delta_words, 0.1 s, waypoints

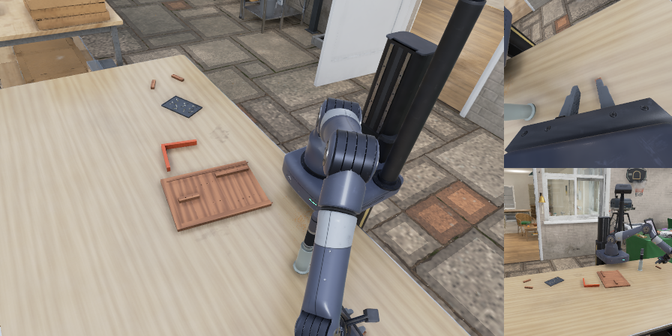R 309 818 373, 59 69 41, 50 9 -86, 33. Base. Camera 1641, 6 68 73, 100 -8 0

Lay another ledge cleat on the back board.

R right 13 down 3 near 14 tipnear 5 ccw 6 tipright 2
